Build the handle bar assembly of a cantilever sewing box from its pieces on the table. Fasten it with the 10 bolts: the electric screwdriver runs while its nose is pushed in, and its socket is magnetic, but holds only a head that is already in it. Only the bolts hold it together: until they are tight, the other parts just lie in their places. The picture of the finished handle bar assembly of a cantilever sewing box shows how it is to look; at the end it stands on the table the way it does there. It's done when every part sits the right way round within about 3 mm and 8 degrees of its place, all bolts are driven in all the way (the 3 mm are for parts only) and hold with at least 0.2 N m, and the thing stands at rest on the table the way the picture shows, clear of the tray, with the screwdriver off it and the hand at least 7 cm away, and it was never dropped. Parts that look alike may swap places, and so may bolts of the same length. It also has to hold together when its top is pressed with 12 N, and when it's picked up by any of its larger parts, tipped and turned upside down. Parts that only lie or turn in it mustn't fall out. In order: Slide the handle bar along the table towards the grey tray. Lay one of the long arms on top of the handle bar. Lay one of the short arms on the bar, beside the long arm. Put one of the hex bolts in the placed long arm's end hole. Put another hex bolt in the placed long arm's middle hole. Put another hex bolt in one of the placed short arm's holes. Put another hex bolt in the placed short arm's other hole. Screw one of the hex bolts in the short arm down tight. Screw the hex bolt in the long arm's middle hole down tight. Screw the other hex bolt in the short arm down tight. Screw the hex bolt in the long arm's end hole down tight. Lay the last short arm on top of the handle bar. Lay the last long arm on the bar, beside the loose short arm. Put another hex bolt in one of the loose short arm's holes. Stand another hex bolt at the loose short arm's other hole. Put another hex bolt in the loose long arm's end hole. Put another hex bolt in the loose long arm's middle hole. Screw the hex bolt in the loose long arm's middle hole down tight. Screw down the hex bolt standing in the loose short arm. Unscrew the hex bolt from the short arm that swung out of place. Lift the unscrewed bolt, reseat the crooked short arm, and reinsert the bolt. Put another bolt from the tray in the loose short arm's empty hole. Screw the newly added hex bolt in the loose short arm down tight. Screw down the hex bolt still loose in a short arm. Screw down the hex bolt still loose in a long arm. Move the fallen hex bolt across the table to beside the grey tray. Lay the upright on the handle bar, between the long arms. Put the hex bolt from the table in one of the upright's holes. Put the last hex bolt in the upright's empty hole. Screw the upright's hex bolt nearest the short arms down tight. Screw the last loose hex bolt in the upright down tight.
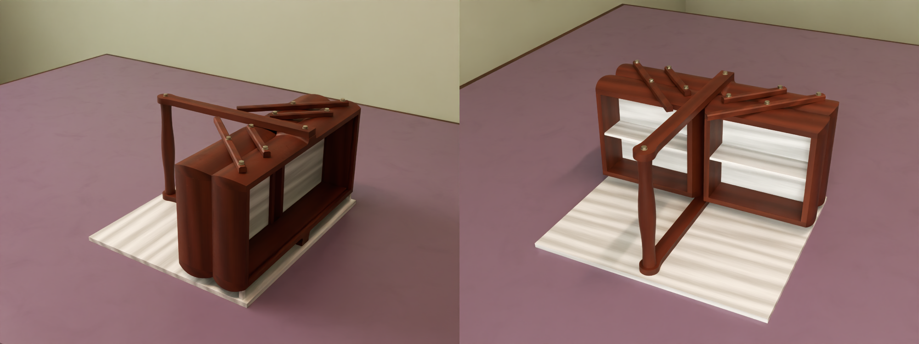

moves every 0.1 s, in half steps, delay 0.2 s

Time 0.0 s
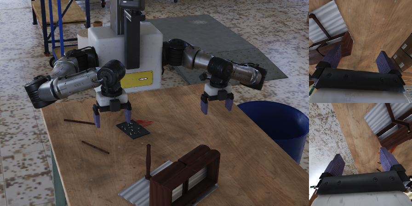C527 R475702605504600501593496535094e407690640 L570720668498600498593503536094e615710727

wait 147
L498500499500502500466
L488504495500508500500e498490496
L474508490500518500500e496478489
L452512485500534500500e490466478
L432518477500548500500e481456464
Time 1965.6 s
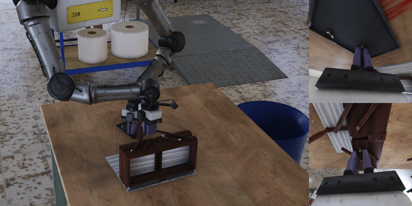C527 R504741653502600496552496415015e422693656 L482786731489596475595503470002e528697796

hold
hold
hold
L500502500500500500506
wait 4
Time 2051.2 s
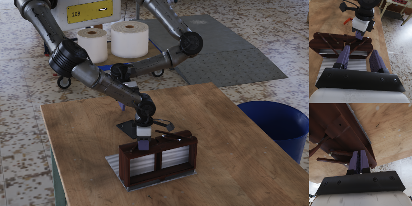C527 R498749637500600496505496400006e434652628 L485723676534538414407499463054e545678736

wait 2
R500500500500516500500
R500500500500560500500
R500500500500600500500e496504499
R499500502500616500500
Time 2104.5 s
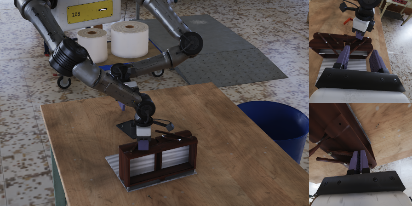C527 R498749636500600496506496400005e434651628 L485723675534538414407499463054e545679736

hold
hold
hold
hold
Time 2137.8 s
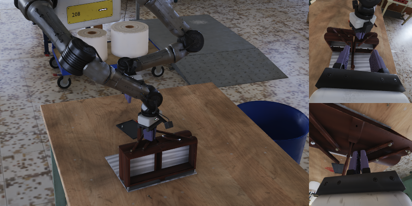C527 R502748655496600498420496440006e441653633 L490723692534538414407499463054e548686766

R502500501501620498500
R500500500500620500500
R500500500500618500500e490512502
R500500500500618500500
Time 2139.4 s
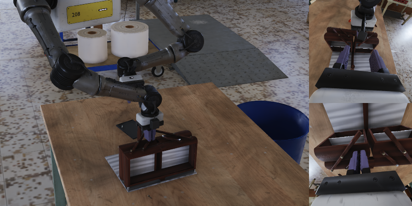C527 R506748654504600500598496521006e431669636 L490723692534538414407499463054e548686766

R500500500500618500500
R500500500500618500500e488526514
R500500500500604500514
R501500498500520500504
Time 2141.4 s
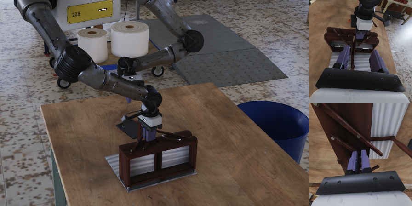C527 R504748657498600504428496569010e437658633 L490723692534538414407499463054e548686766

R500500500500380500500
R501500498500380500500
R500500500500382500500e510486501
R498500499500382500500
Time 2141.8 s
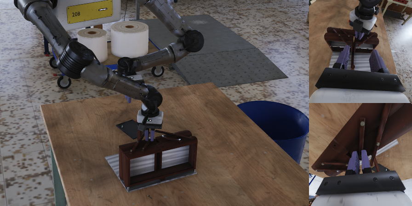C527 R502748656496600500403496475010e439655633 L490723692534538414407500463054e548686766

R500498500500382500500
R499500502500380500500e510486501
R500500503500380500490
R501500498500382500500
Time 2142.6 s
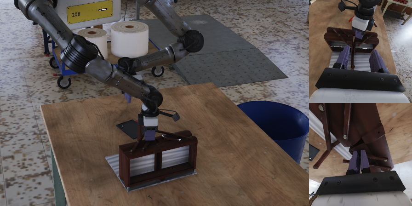C527 R504748653500600496521496402006e443651634 L490723692534538414407500463054e548686766

hold
hold
hold
hold
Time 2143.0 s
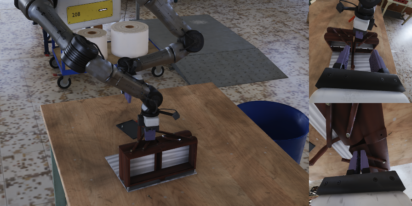C527 R504748653500600496522496402006e443651634 L490723692534538414407500463054e548686766

hold
hold
hold
hold
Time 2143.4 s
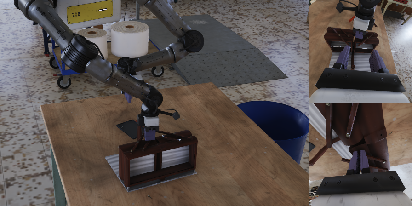C527 R504748653500600496522496402006e443651634 L490723692534538414407500463054e548686766

hold
R500496500
hold
R499494502
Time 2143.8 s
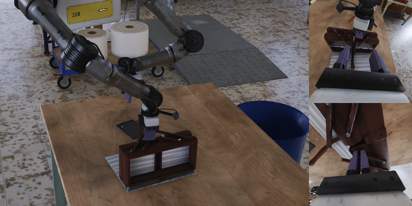C527 R504748653500600496522496402006e443651634 L490723692534538414407500463054e548686766

hold
hold
hold
hold
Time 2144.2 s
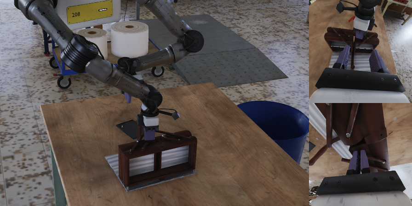C527 R503748654500600496522496402006e443650634 L490723692534538414407499463054e548686766

hold
hold
hold
hold
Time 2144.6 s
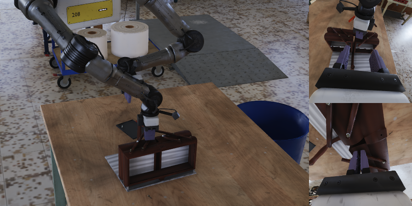C527 R503748654500600496522496402006e443650634 L490723692534538414407499463054e548686766

hold
hold
hold
hold
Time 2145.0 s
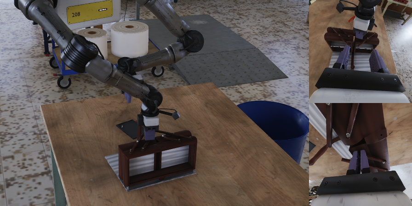C527 R503748654500600496522496402006e443650634 L490723692534538414407499463054e548686766

hold
hold
hold
hold
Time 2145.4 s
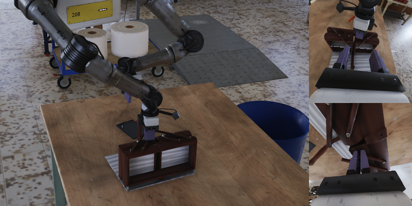C527 R503748654500600496522496402006e443650634 L490723692534538414407499463054e548686766

hold
hold
hold
hold
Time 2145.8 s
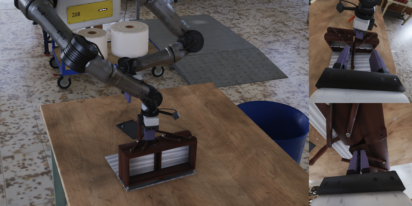C527 R503748654500600496522496402006e443650634 L490723692534538414407499463054e548686766

hold
hold
hold
hold
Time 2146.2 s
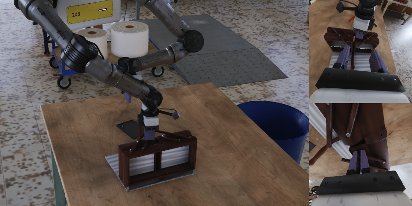C527 R503748654500600496522496402006e443650634 L490723692534538414407499463054e548686766

hold
hold
hold
hold
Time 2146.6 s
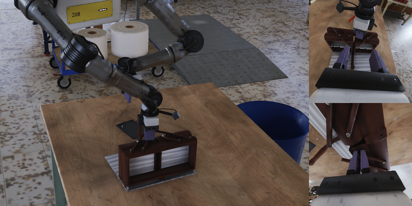C527 R503748654500600496522496402006e443650634 L490723692534538414407499463054e548686766

hold
hold
hold
hold
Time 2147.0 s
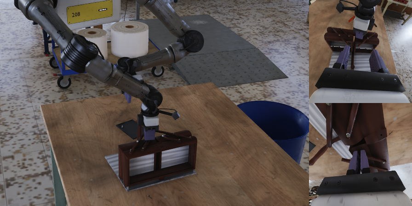C527 R503748654500600496522496402006e443650634 L490723692534538414407499463054e548686766

hold
hold
hold
hold
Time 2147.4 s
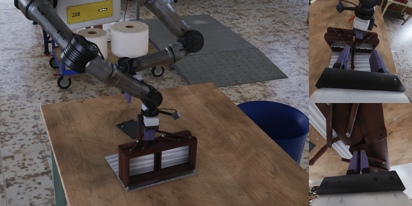C527 R503748654500600496522496402006e443650634 L490723692534538414407499463054e548686766

hold
hold
hold
hold
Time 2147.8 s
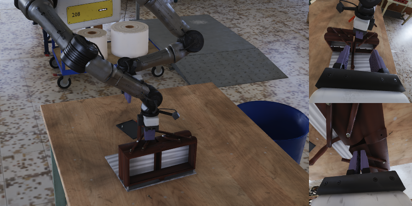C527 R503748654500600496522496402006e443650634 L490723692534538414407499463054e548686766

hold
hold
hold
R501496498500520500500
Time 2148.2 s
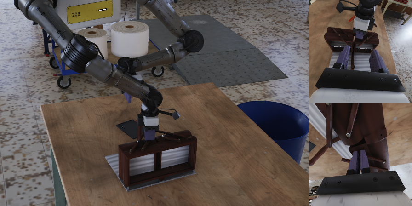C527 R503748654500600496522496402006e443650634 L490723692534538414407499463054e548686766

R501498498500564500500
R501500498500602500500e494506498
R501500498500618497500
R501500498498620499500
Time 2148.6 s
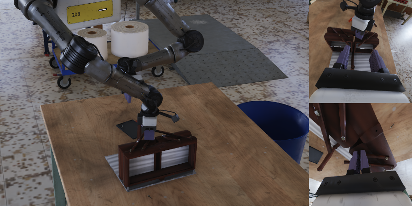C527 R503748654498600497479496402006e442652634 L490723692534538414407499463054e548686766

R501500498500618500500e492510501
R503500500500618500500
R503500500498620499500
R503500500498620499500e491512498
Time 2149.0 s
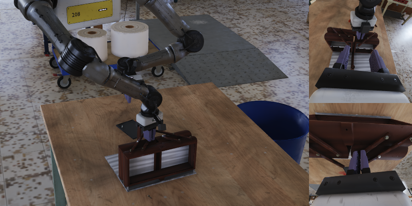C527 R502748655495600499411496455006e440654633 L490723692534538414407499463054e548685766

R503500500500620500500
R503500500500618500500
R503500500498618499500e489512501
R503500500500620497500
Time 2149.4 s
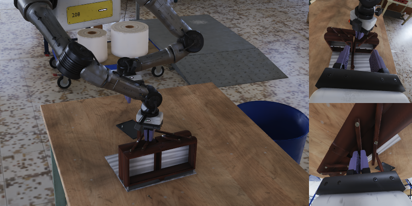C527 R503748657496600503409495542006e438657633 L490723692534538414407499463054e548686766

R504500498501620498500
R504500498500618500500e490516502
R504500498498620499500
R504500498498620499500
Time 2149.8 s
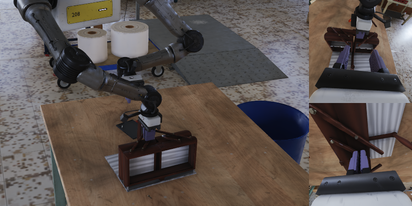C527 R504748657500600504487496599006e436661634 L490723693534538414407499463054e548686766

R506500500500618497500e488520505
R506500500498620499500
R504500498498620499500
R504500498500620497500e486522507
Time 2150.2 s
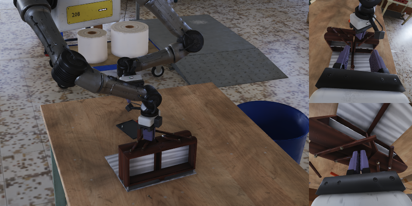C527 R505748656502600503570496571006e433665635 L490723692534538414407499463054e548686766

R504500498500618497500
R505500497498618499500
R504500498498620499500e488524511
R503500497498620499500
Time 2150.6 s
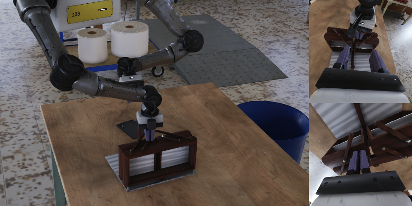C527 R505748654503600499599497490006e430671637 L490723693534538414407499463054e548686766

R503500497498618499500
R501500498498582499515e492518509
R503500500498490499504
R503500497498414499500
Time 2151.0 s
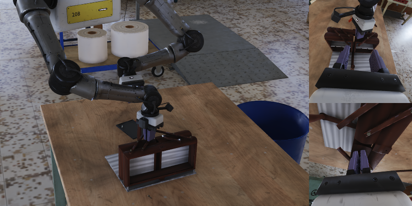C527 R504748654502600497572496431006e428675639 L490723693534538414407499463054e548686766

R504500498498384499500e513472485
R502500501500378500500
R500500500500378500500
R501500498500378500500e512474489
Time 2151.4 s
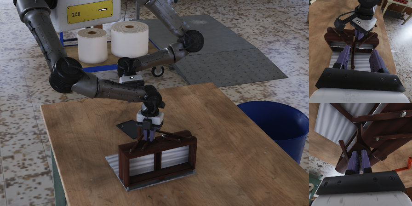C527 R506748654504600499600496496010e430670637 L490723692534538414407499463054e548686766

R501500498500380500500
R501500498500380500500
R499500502502380501500e514474493
R499500502502380501500
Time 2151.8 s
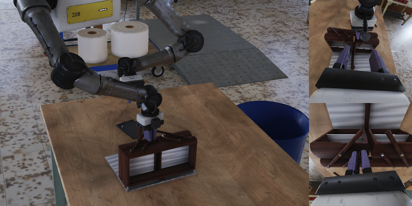C527 R506748656504600502564496577010e433666635 L490723692534538414407500463054e548686766

R498500499500380500500
R499500502500382500500e512480495
R499500502500380500500
R500500500500380500500
